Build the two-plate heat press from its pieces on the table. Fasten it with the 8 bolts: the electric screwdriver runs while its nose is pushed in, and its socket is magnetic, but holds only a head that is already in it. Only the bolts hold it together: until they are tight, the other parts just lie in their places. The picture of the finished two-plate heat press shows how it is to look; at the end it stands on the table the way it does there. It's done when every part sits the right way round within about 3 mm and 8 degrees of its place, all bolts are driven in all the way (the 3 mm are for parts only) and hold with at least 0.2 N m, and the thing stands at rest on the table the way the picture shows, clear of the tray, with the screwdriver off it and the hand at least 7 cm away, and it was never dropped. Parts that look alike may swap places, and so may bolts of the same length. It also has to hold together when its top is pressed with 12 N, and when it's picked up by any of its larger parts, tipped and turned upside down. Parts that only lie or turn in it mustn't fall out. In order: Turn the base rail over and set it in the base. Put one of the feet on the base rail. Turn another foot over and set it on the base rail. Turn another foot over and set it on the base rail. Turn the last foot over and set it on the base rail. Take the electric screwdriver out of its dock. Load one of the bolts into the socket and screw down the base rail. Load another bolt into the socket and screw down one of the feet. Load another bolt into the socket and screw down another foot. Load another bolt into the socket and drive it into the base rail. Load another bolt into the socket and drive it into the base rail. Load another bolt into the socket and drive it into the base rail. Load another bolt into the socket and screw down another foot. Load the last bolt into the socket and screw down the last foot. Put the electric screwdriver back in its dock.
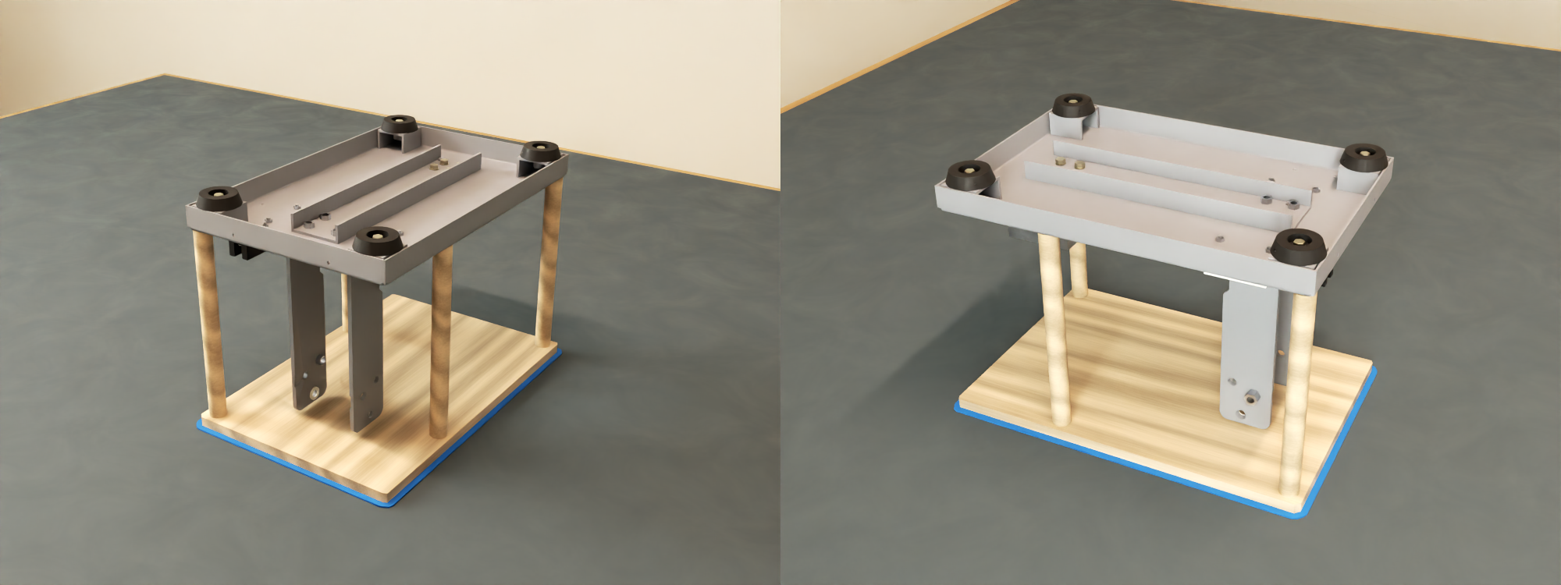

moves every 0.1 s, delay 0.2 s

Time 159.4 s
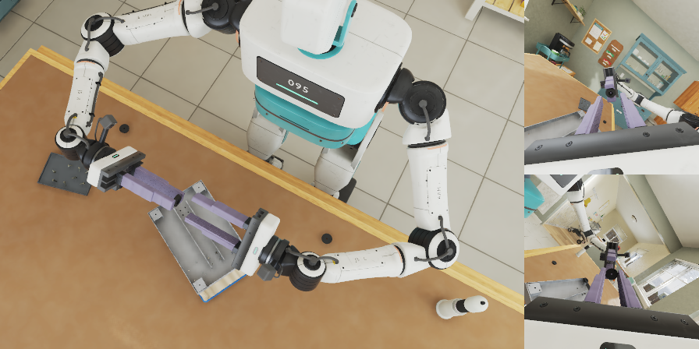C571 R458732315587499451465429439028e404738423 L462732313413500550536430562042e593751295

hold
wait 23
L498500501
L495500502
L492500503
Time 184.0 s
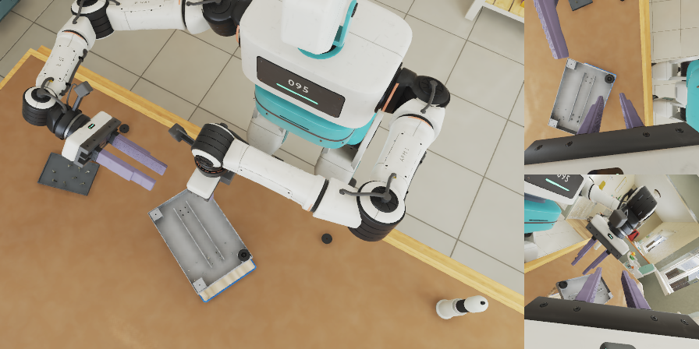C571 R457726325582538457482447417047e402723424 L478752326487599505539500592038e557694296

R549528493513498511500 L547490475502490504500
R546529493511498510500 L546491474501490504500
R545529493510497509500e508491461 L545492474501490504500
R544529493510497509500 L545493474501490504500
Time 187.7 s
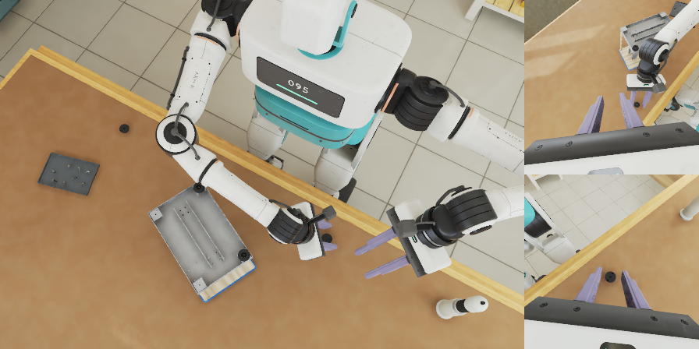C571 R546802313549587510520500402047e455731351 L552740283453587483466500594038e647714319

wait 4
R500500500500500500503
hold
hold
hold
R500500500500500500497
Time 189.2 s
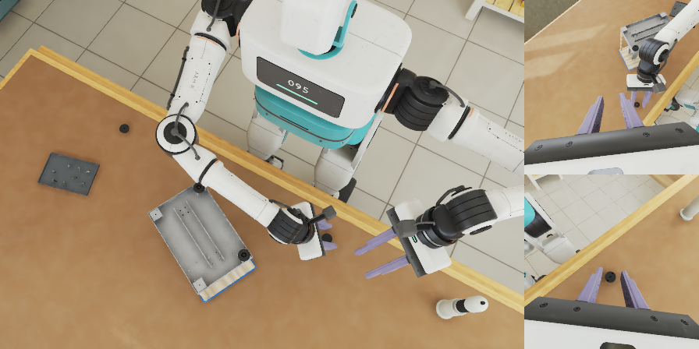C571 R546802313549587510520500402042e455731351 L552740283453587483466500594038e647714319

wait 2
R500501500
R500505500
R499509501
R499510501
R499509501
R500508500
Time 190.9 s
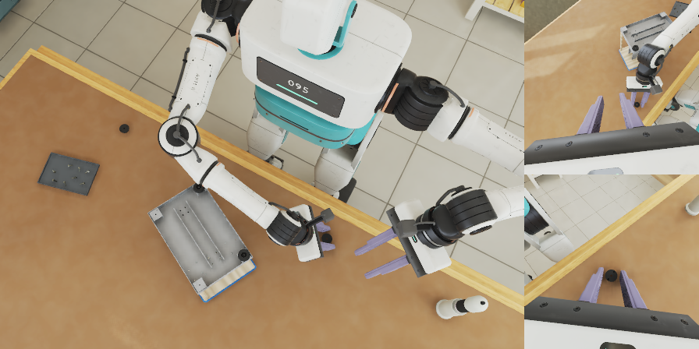C571 R546807313549587510520500402036e455734352 L552740283453587483466500594038e647714319

hold
R500500500500500500497
hold
R500500500500500500497
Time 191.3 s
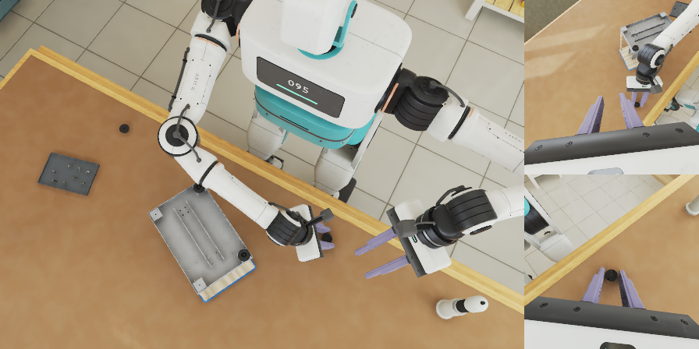C571 R546807313549586510520500402030e455734352 L552740283453587483466500594038e647714319

hold
R500500500500500500497
hold
hold
hold
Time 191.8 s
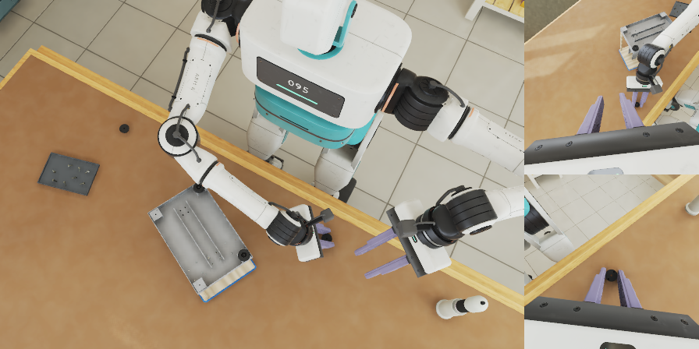C571 R546807313549587510520500402027e455734352 L552740283453587483466500594038e647714319

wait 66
R500497500 L501498500
R500493501 L501496501
R497485500500503500500 L500490504500503500500
R494476499500506500500 L498483508500507500504
R487468498500509499500 L490478513500512500500
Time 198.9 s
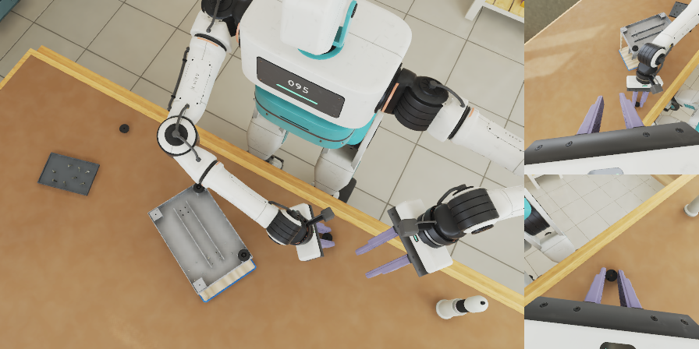C571 R546804313549587509518500402027e454732352 L553738284453587484467500594038e647713319

R479463497500512499500 L480477518500515500500
R471463499500513500500 L468478520500516500500
R466465502501513500500e466472517 L458481521500516500500e469479472
R461467504501512500500 L453485522500515500500
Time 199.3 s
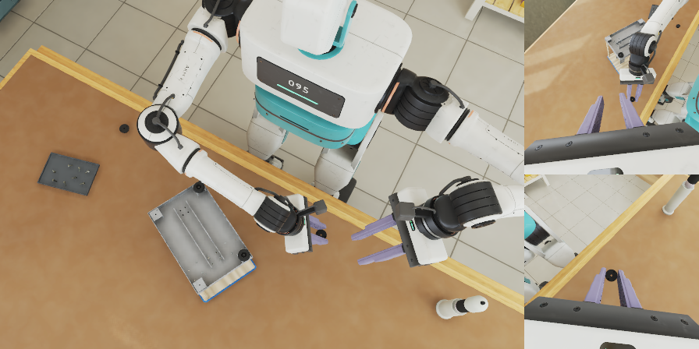C571 R537789312551586500501499400027e442723356 L544728291451587493487500599042e640709311

R457467504500512500500 L452490523499513501500
R456468504500511500500 L450492521497512505500
R456470503501509500500 L448492517494511509500e472490486
R457471502501509500500 L447492515490511515500
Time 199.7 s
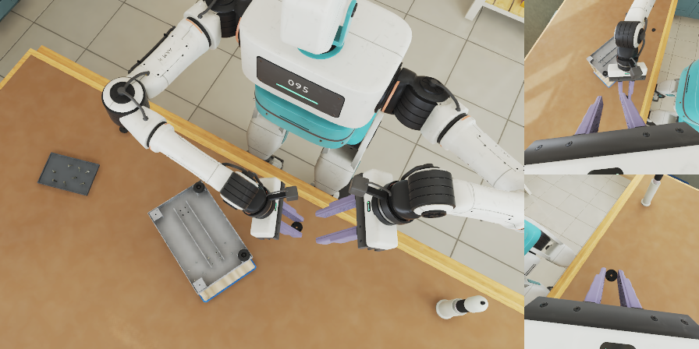C571 R517773313550586489481499402027e427712367 L520722302447585502510504599042e624701300

R458470502501509500500 L446490515486511521500
R458469503501508500500 L445489514483511526500
R456470502501508500500 L444490513482511530500
R457471501501508498500 L447490511483511533500e500522495
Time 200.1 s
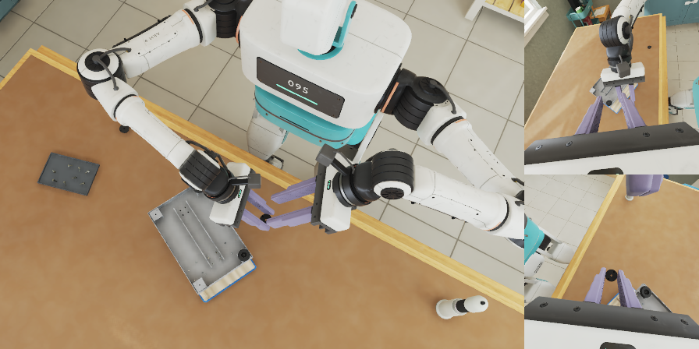C571 R500761314548586484470500405027e416707380 L499719307427568497520526594042e617701296

R461471502503508495500 L453490511485511533500
R463470503505509490500 L458491511487511532500
R463468505507509484500 L461492511488510530500
R462467505509509477500 L466493510490509525500
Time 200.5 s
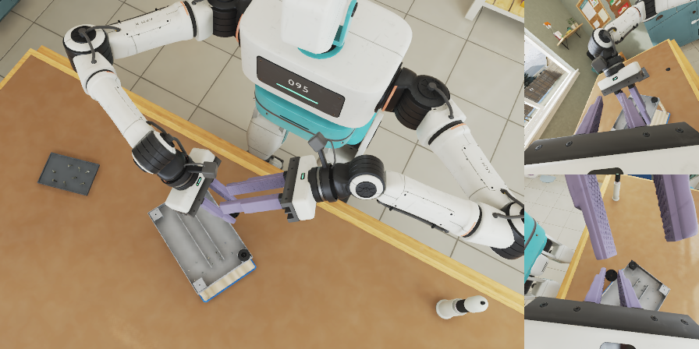C571 R481746316555581481456509411027e409706392 L475714313403522501514558581042e614712293

R464466505510510472500 L473495507494506517500
R465464504510511467500 L481497503497503510500
R465462503510512462500 L488498500
R467462502509512459500e494523522 L493500499
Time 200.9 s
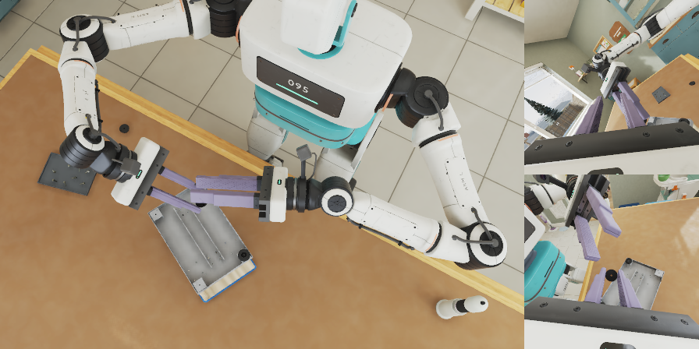C571 R467732317579558481453537420027e405713402 L465712316400501508507566575042e603728290

R473463500506513458500
R482468497504513459500 L500500500
R492475496503512461500
R500482496501510466500 L500500500
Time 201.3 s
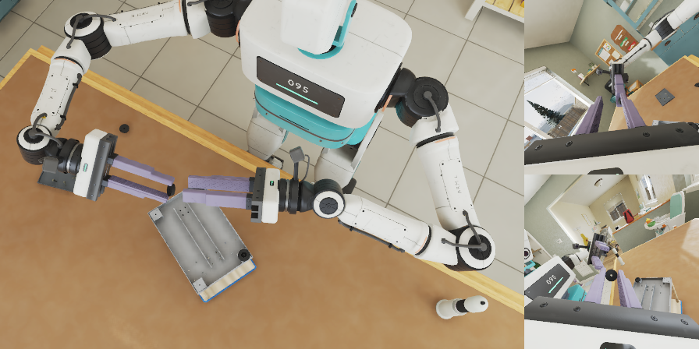C571 R454716317594505467473568432027e403724413 L463711316400500508506566575042e601729290

R506489496500508475500
R509494497500505484500
R508497498500503492500
R506500499500501497500
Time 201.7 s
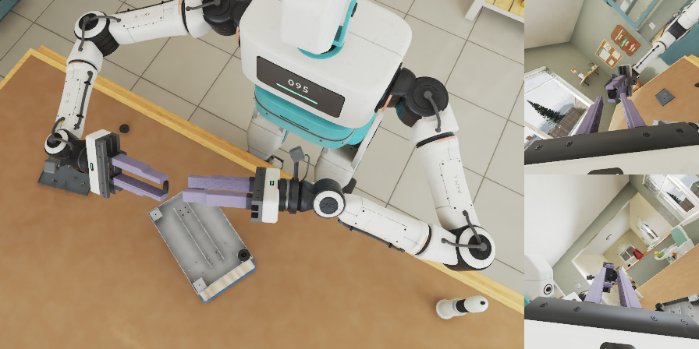C571 R455709316584469455494576435027e403733420 L463711316400500508506566575042e601729290

R503500500
hold
hold
hold
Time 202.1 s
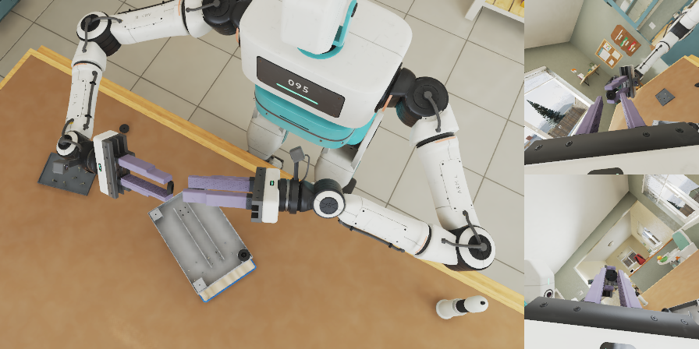C571 R456709315583468455494576435027e403734421 L463711316400501508506566575042e601729290

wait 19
L498500500
L495499499
L491499499
L489499499
L489500500500501501500
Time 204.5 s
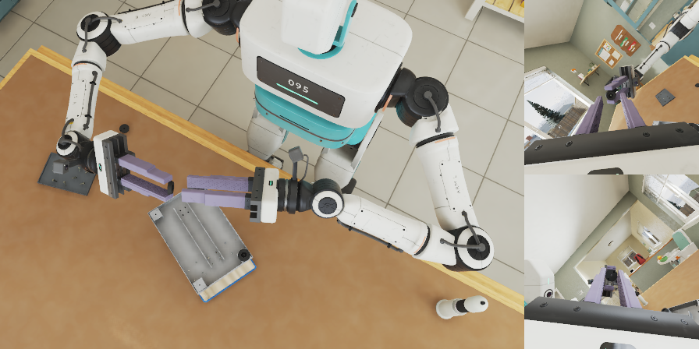C571 R456709315583468455494576435027e403734421 L462711316400500508506566575042e599730289

L490500500
L491501500
L493500501e492498498
Re499497500 L495500501
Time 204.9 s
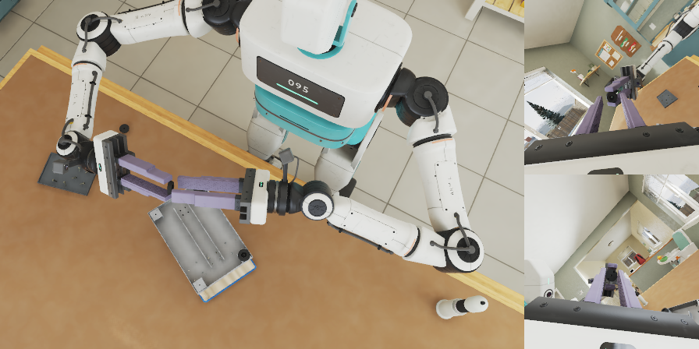C571 R456709315583468455494576435027e403734421 L457711316400500509507566575042e594730289

L496498501
L497499500
hold
hold
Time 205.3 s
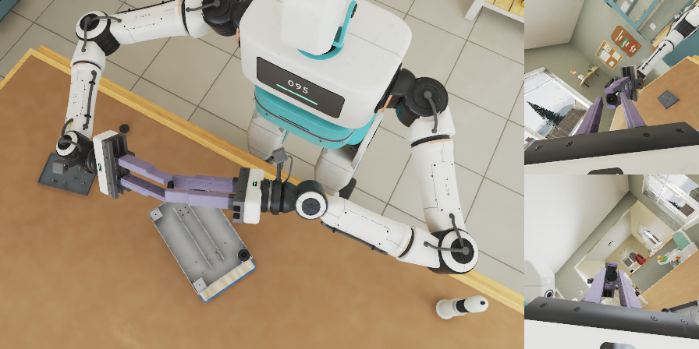C571 R456709315583468455494576435027e403733421 L455711316400500509506566575042e592730288

L501499500500500500497
hold
L500500500
L500501500500500500497
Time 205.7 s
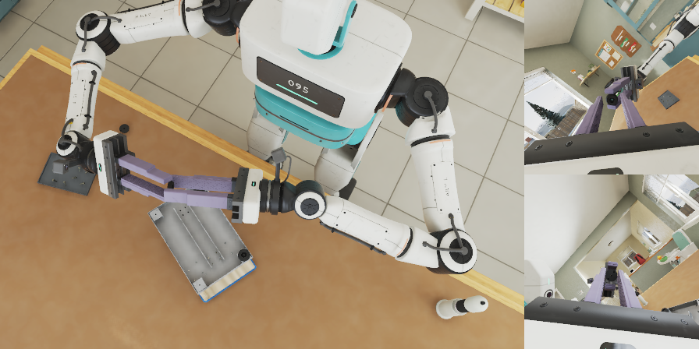C571 R456709315583468455494576435027e403734421 L455711316400500509506566575042e592729288

hold
L500500500500500500497
hold
L500500500500500500497
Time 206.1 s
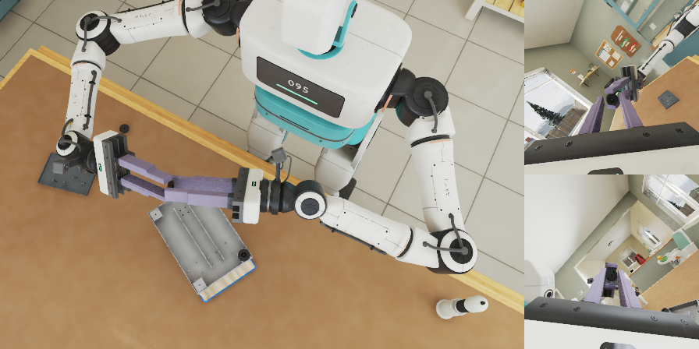C571 R456709315583468455494576435027e403733421 L455711316400500509506566575033e592730288

hold
L500500500500500500497
hold
L500500499500500500497
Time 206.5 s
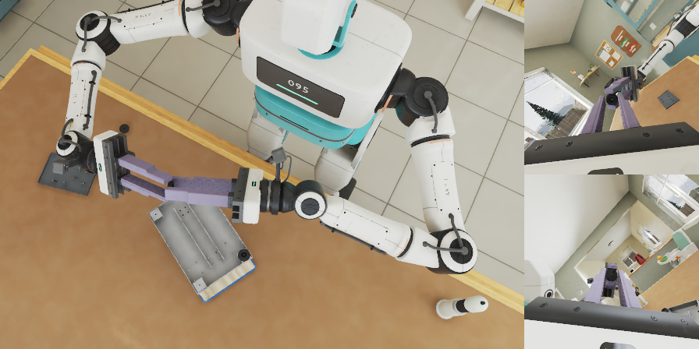C571 R456709315583468455494576435027e403733421 L455711316400500509507566575028e592730288

hold
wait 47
R500500501500500500516
hold
hold
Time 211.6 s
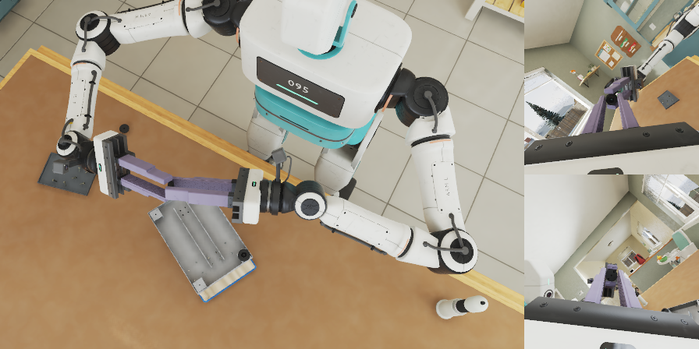C571 R456709315583468455494576435027e403733421 L455711316400500509507566575028e593729288

hold
hold
hold
hold
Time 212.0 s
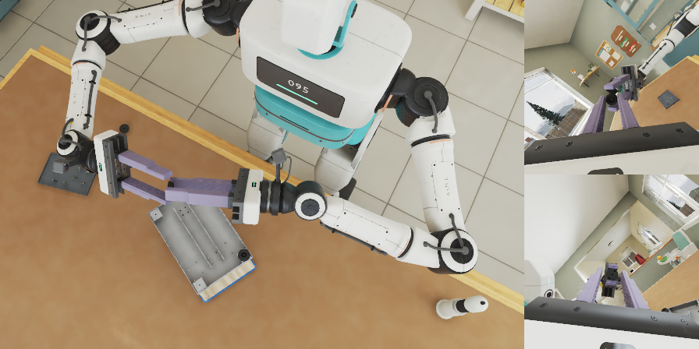C571 R456709316583468455494576435043e403733421 L455711316400500509506566575028e593729288

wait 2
R497500500
R492500500
R484501500501501502500
R478504502503503505500
R473509505507507510500 L502500501
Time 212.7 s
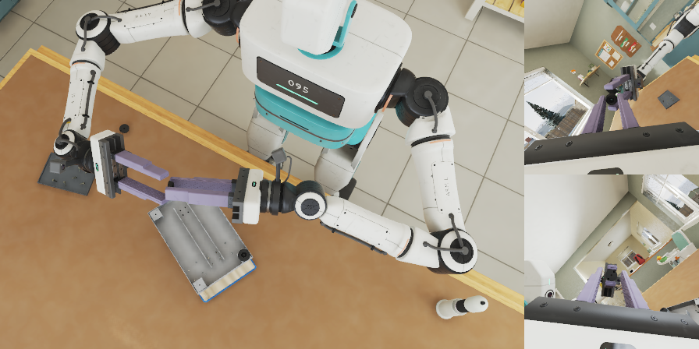C571 R453710316583469454493576435043e403733421 L455711316400500509507566575028e593730288

R471515509510510515503 L504500500500499499500
R470521517513513519500 L509501497500496496500
R470527524516515522500 L514503494500492492500
R471531531517514521500 L517507490501486486500
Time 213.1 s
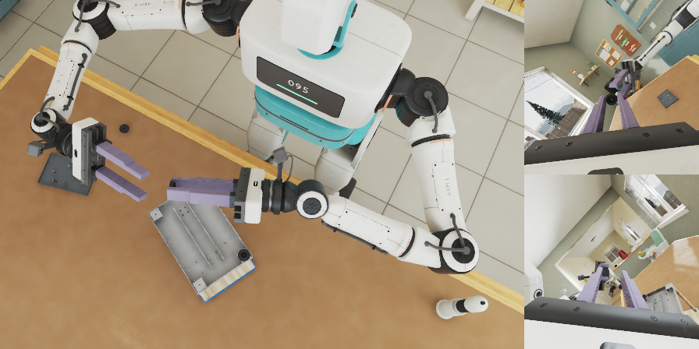C571 R439718321578499437464580453043e403725434 L457712315400504505506566575028e594729288

R473535535517513518503 L518512484503480479500
R474537537516512515497 L516520475506473473500
R475537537516511514500 L515527468509469469500e460450499
R476538535516510512500e515493531 L513533465512468469500
